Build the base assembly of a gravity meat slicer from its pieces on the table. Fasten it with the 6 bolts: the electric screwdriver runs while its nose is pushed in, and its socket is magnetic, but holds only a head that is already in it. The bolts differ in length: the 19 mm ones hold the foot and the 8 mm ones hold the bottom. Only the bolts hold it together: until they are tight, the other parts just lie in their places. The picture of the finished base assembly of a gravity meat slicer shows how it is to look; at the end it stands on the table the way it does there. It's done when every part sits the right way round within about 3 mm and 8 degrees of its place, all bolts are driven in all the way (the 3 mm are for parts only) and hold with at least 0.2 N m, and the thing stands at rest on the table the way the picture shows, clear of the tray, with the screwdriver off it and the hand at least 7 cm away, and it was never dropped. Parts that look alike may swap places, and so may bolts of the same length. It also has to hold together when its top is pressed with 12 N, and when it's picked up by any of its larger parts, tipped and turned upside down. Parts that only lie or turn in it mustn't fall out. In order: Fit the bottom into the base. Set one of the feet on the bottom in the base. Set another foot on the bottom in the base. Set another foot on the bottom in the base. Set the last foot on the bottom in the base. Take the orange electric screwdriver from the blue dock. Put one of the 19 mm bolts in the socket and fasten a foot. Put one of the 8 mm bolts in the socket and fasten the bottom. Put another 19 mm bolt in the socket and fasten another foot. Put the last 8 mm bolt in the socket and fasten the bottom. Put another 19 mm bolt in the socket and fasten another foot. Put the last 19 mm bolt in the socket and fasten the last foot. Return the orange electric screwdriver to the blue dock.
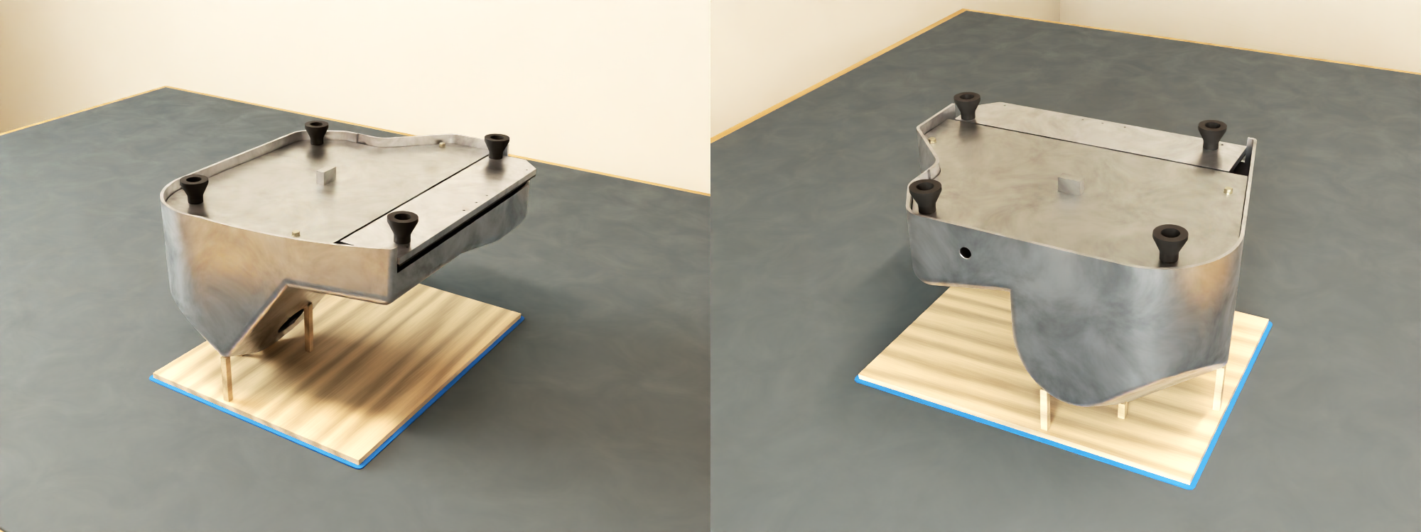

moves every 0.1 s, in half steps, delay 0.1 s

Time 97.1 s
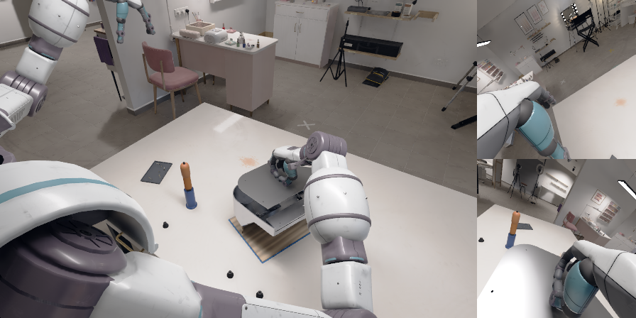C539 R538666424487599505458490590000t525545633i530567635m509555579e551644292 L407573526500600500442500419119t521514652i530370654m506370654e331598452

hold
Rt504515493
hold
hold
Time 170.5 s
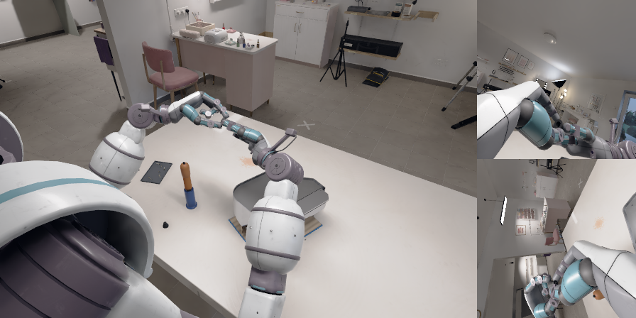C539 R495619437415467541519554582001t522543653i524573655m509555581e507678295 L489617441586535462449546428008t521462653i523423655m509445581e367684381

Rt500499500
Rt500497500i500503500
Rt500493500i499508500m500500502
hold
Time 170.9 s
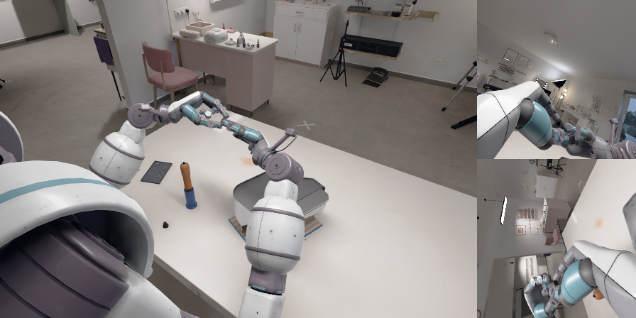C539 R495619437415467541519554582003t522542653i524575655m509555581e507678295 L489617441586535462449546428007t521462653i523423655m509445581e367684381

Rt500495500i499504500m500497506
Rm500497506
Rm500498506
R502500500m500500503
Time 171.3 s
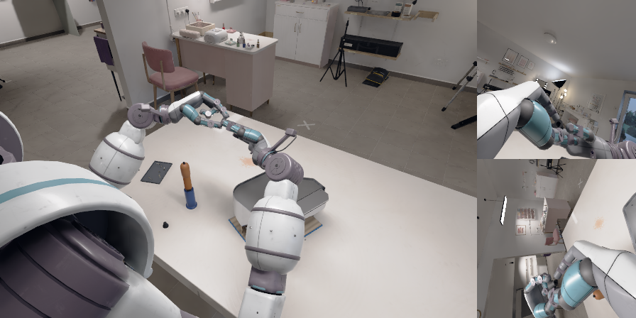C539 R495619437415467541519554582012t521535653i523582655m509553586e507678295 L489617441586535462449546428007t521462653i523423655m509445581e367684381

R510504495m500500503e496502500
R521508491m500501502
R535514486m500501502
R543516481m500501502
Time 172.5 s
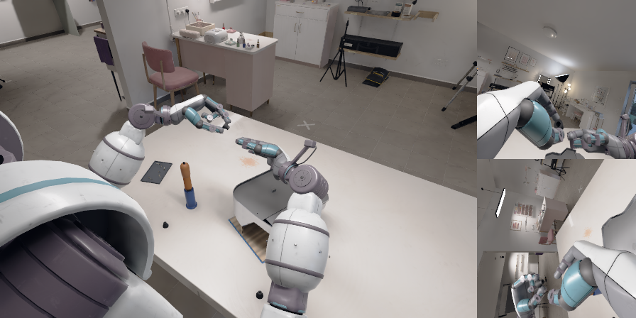C539 R508629423408482536522551583014t521534653i523582655m509554593e516675283 L490622439582546466446542427007t521462653i523423655m509445581e366683382

R517548415499482452500 L522556475513490541500e517496513
R515548413497482450500 L524560472515488547500
R515552415497482448500 L526562472515486549500
R513554417499482450500 L526564472513486549500
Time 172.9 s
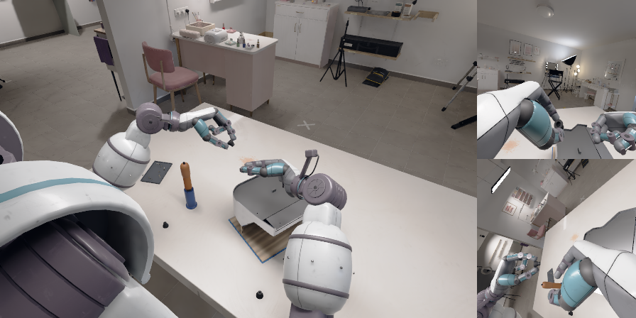C539 R511641405404515525529543585014t521534653i523582655m509554593e526668267 L495635434567571476440531426007t522462653i523423655m509445581e369682385

R511558421499484450500 L526564474513488549500
R509560421499486450500e513466423 L526564474513488549500
R507560421499486452500 L526562474513490547500e537474552
R505562422497486452500 L526564474513490543500e532470556
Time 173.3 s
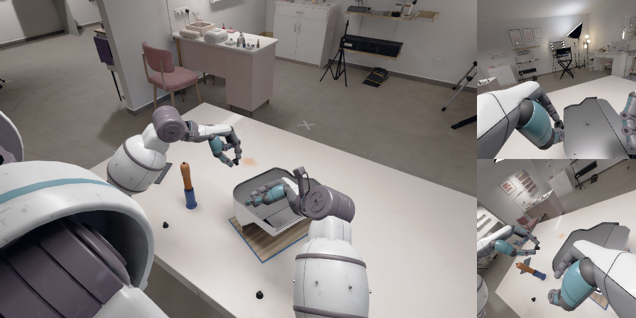C539 R514655387415550514534532589014t521534653i523582655m509554593e531660250 L499650430539591489439517422007t522462653i523423655m509445581e378680389

R505562424497486452500 L521562481512490537500
R505566424499486452500 L517562481508492530500
R505568426499488452500 L515552485505496522500
R504570430499488452500 L509544489505498516500
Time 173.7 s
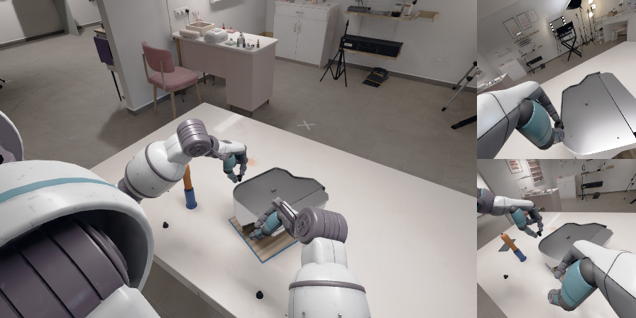C539 R517670370437577506534520592014t521534653i523582655m509554593e531651231 L503664425513599499442507419007t522462653i523423655m509445581e385676396

R500574440499488450500 L504536496
R499578448499490450500e462488444 L502528498500500504500
R495582458497490454500 L500518500
R494586468497492458500 L500510500
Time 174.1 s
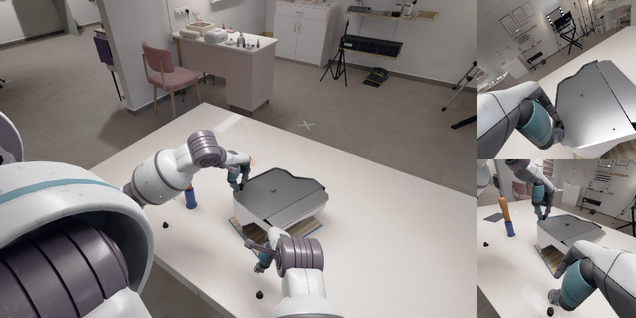C539 R519686356469595502531508595014t521534653i523582655m509554593e525645216 L504672424506600501442504418007t522462653i523423655m509445581e386677395

R497578480500494464500 L500504502
R497572488500496472500
R498560492499498480500
R498546496499498488500 L500500500
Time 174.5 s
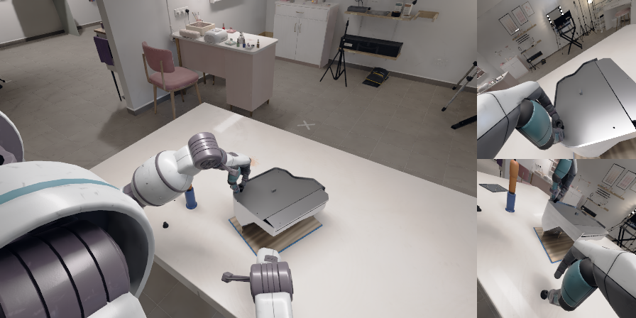C539 R519703351494600500528501596014t521534653i523582655m509554593e515649211 L504674424505600501442504418007t522462653i523423655m509445581e386677394

R498530498500498494500
R500518500
R500508500
hold
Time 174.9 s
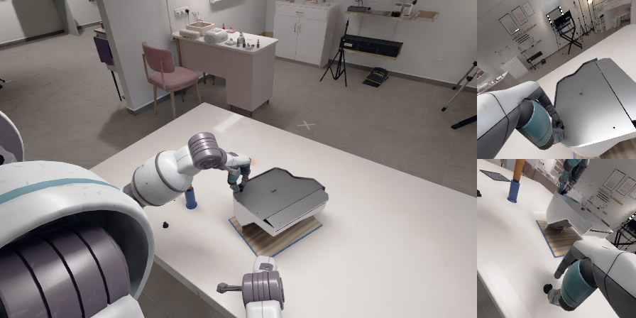C539 R519711350500600500527500596014t521534653i523582655m509554593e511651211 L504674424505600501442504418007t522462653i523423655m509445581e386677394

hold
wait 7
Li501506499
hold
hold
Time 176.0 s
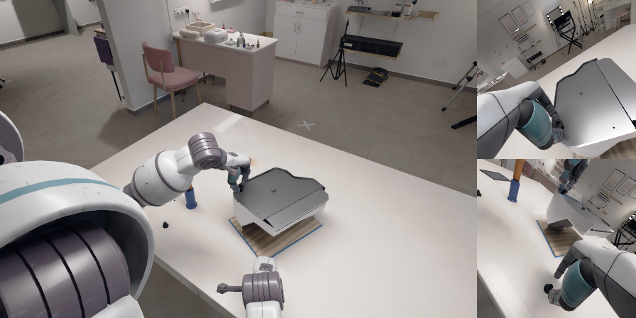C539 R519711350500600500527500596014t521534653i523582655m509554593e511651211 L504674424505600501442504418007t522462653i523423655m509445581e386677394

hold
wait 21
L500502500i501506498
L502504500
L502508500
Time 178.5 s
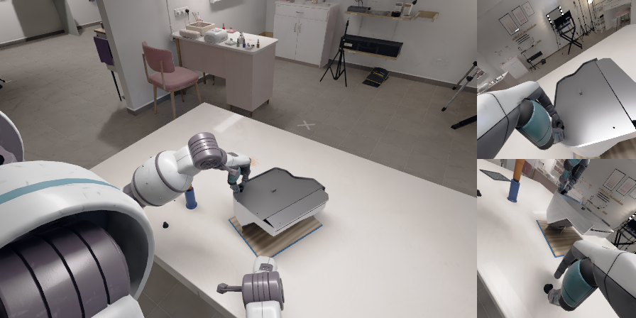C539 R519711350500600500527500596014t521534653i523582655m509554593e511651211 L504674424505600501442504418007t522462653i524423655m509445581e386677394

L502508498
L500506500
L500504500
hold
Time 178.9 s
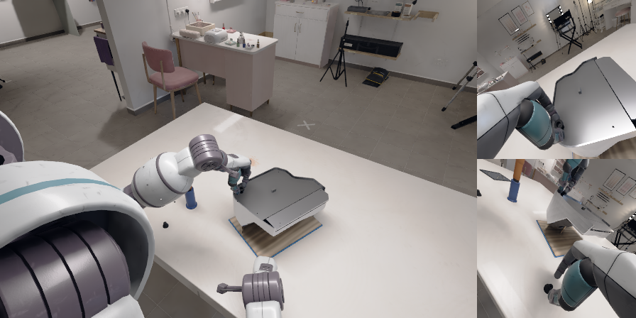C539 R519711350500600500527500596014t521534653i523582655m509554593e511651211 L504675424505600501442504418007t522462653i524423655m509445581e385678394

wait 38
Lt501494499
hold
hold
hold
hold
hold
hold
hold
hold
hold
hold
hold
hold
hold
hold
hold
hold
hold
Lt502494499
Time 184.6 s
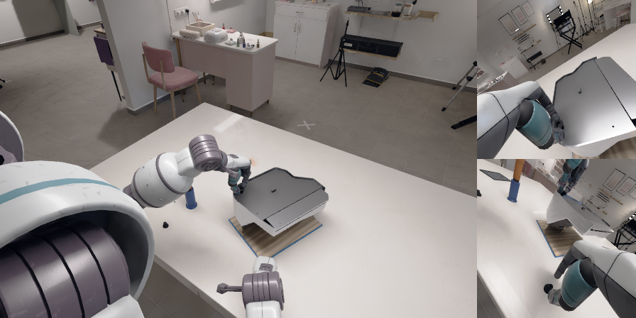C539 R519711350500600500527500596014t521534653i523582655m509554593e511651211 L504675424505600501442504418007t522462653i524423655m509445581e385678394

hold
hold
Lt501494498
hold
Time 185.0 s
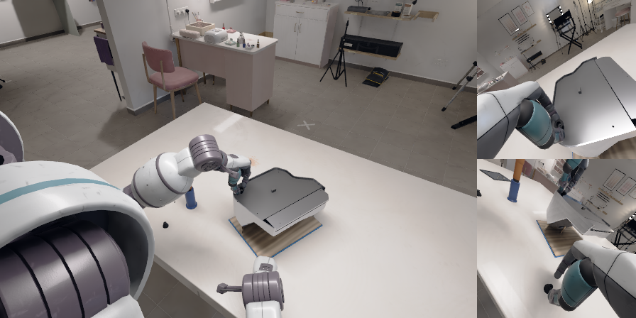C539 R519711350500600500527500596014t521534653i523582655m509554593e511651211 L504675424505600501442504418007t522462654i524423655m509445581e385678394

hold
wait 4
Lt500494499
hold
hold
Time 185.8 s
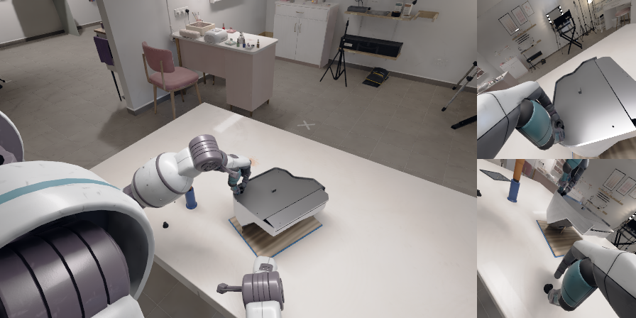C539 R519711350500600500527500596014t521534653i523582655m509554593e511651211 L504675424505600501442504418007t522462653i524423655m509445581e385678394

hold
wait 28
R500502500
R500504500
R500508500
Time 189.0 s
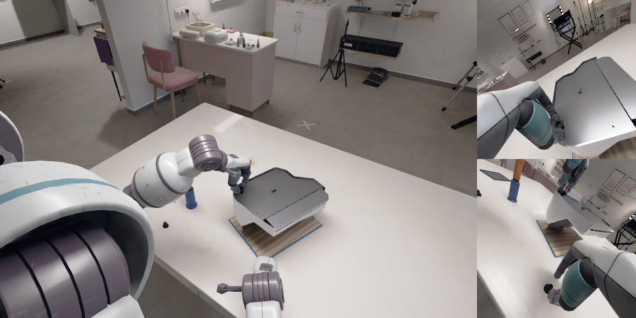C539 R519711350500600500527500596014t521534653i523582655m509554593e511651211 L504675424505600501442504418007t522462653i524423655m509445581e385678394

R500512500
R498516500500502500500
R498520500
R500518500
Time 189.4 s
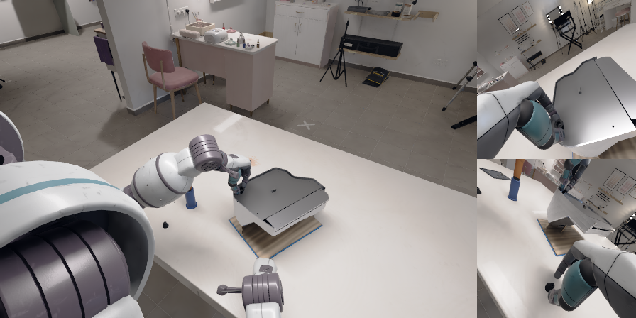C539 R519714350500600500527500596014t521534653i523582655m509554593e510652211 L504675424505600501442504418007t522462653i524423655m509445581e385678394

R500514502502500500500
R500508502
R500504500
hold
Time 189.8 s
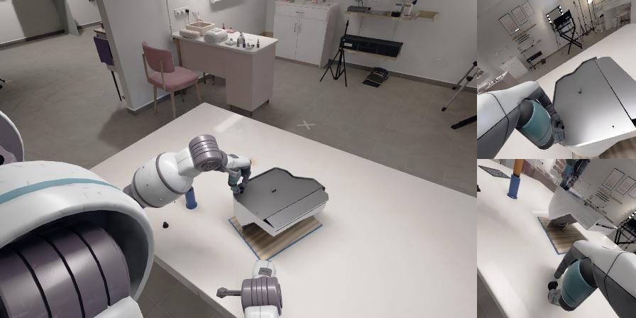C539 R519717350500600500527500596014t521534653i523582655m509554593e508653211 L504675424505600501442504418007t522462653i524423655m509445581e385678394

Rt500502500i500498500
Rt500505500i500496500
Ri500496500
Rt500504500i500495500
Rt500504500i501495500
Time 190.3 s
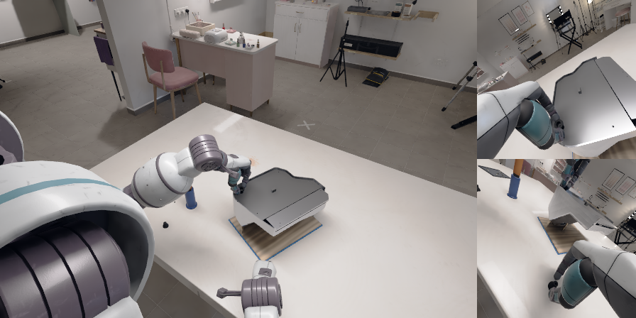C539 R519717350500600501528499596008t522538653i523579655m509554593e508653211 L504675424505600501442504418007t522462653i524423655m509445581e385678394

Rt500504500i501495500 Lt500494499
Rt500504500i501495500
Rt500504500i500496500
Rt500501500i500499500 Lt500494498
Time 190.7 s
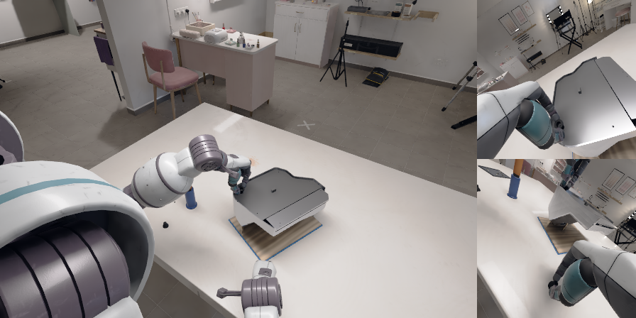C539 R519717350500600501528499596001t522542653i524573655m509554593e508653211 L504675424505600501442504418007t522462653i524423655m509445581e385678394

Rt500504499i500496499m500500498
Rt500505498i501495498m500499496
Rt500507498i501493498
Rm500500496
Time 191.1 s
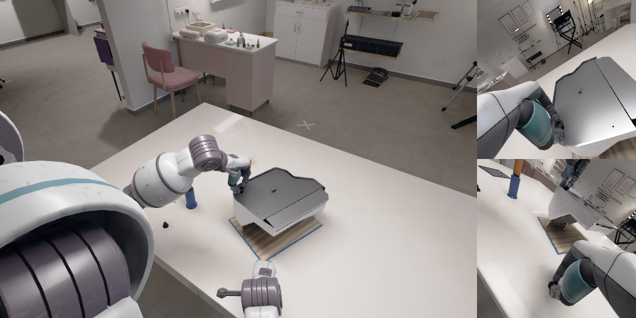C539 R519717350500600501528499596000t521543653i524573655m509554591e508653211 L504675424505600501442504418007t521462653i524423655m509445581e385678394

Rm500500496
Rm500500496
Rm500500496
Rm500500496
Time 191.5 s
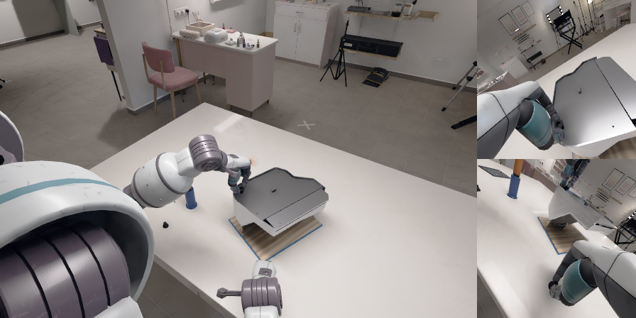C539 R519717350500600501528499596000t521543653i524572655m509553585e508653211 L504675424505600501442504418007t521462653i524423655m509445581e385678394

Rm500501497
Rt502506498m500501498
hold
Rt502506499m500501499 Lt501494499
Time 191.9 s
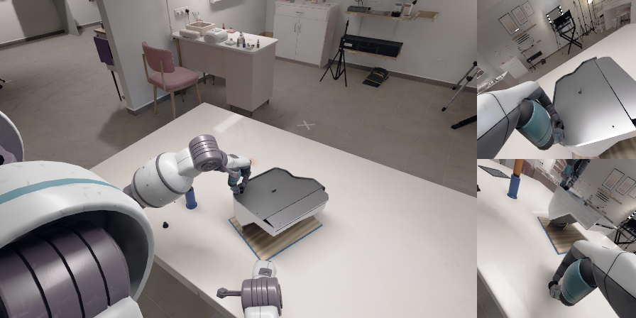C539 R519717350500600501528499596000t521543653i524572655m509555582e508653211 L504675424505600501442504418007t521462653i524423655m509445581e385678394

hold
hold
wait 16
Li500505499
hold
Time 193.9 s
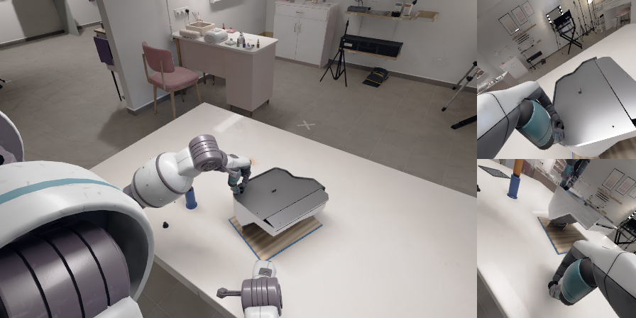C539 R519717350500600500528499596000t521543653i524572655m509555581e508653211 L504675424505600501442504418007t521462653i524423655m509445581e385678394

hold
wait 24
R500498500 Lt500497499i500503499
R500494500 Lt500499500i500501500
R500486500500500502500 Lt500501500i500499500
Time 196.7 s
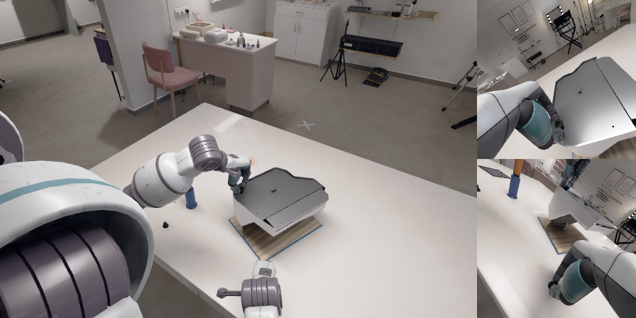C539 R519717350500600500528499596000t521543653i524572655m509555581e508653211 L504675424505600501442504418007t521462653i523423655m509445581e385678394

R500474502500500504500
R502462506498502508500 L500498500t500501500i500499500
R504450508499504514500 L500496500t500501500i500499500
R509438509499506522500t500506498 L500490502t500505500i499495500e500494508
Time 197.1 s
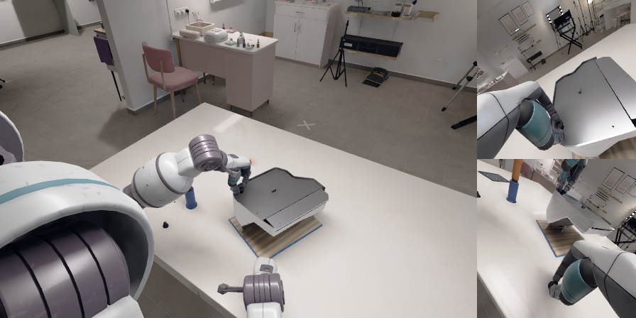C539 R519711351497600500528501596000t522544653i524571655m509555581e511652211 L504675424505600501442504418010t521463653i523421655m509445581e385678394

R511426513498508530500i501495499 L500482502m500501505
R513416519496510538500e552482527 L500470500502500498500m500501509
R516414525497512546500 L500462498502502494500m500501509
R518412535497512552500 L500448500501506490500t500501500i500499500m500500506
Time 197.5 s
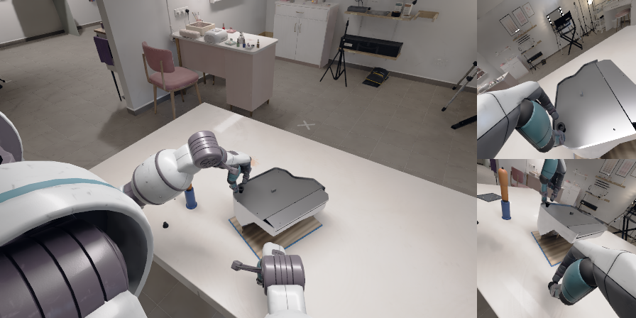C539 R520696354477597500533508594000t521545653i525571655m509555581e521647215 L504671424506600501442505418016t521468653i523416655m509446585e386676395

R519414543497512554500 L500438500503510486500t500503500i500498500
R517418553499510554500 L500428502505512480500m500499503
R518424563499508554500t502505499 L498420502506514474500e479494517
R516428569499508554500 L498414502506518470500
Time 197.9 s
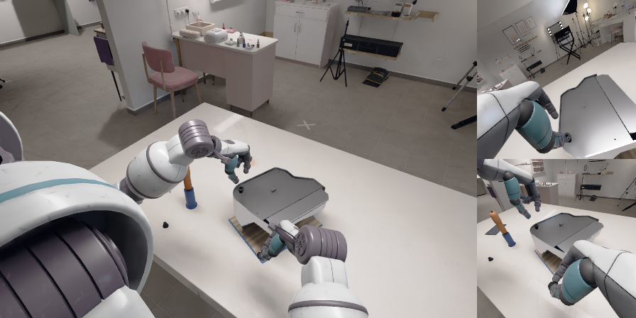C539 R522677363442581502535523591000t521545653i525570655m509555581e530647225 L505658424517598503438513423019t521470653i523414655m509446591e385675398

R517430573499508554500 L498412502506522466500
R515434577501506554500 L498410502508522461500
R515436577501506554500 L498412502510522459500
R513436577499506552500e498536596 L500414502510524459500
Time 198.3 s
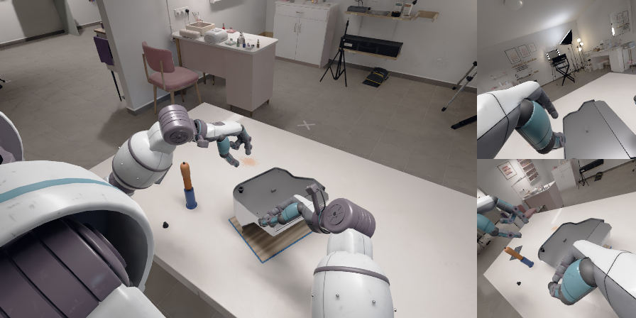C539 R524660379415552506528536589000t522545653i525570655m509555581e535654245 L505639424541591505433533434020t521470653i523414655m509445593e379674401

R511434577499506552500 L502416502508524459500
R509434578499504554500 L504420504508524459500
R511436575499502554500 L508428503508522461500
R511436575499502554500 L514438505506520464500
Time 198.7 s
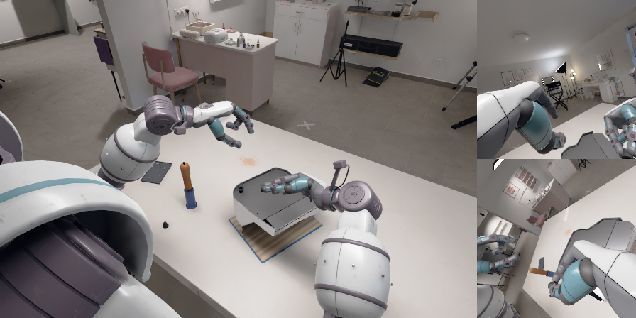C539 R526646393402520509517544588000t522545653i525570655m509555581e535661266 L507622425563578502435554446020t521471653i523414655m509445593e371673404

R509434574499500554500 L520450503506518468500
R506436570499500552500 L522464503504514474500
R504442566497500548500 L524478503503512480500
R503450556497498542500 L524492501501508486500
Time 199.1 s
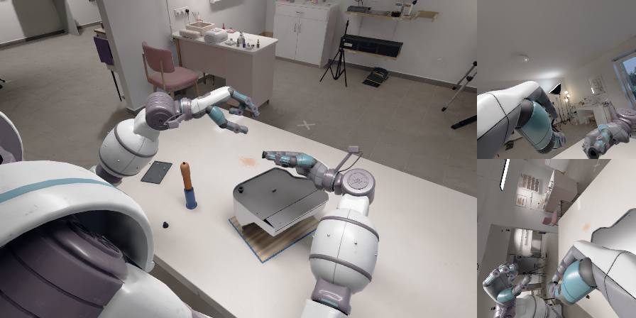C539 R528630409402480508497548588000t522545653i525570655m509555581e531664286 L511608425579561497443571459020t521471653i523414655m509445593e369671406

R503458546498498534500 L522502501501504490500
R504468534500500526500 L518506499
R501478522499500518500 L514506499
R501486512501500512500t501504499 L510504497
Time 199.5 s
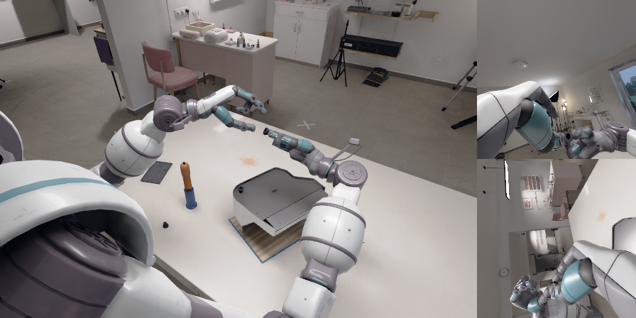C539 R529618422413451508481547586000t522545653i525570655m509555581e527666298 L516606425584554493448577462020t521471653i523414655m509445593e370671406

hold
hold
hold
hold
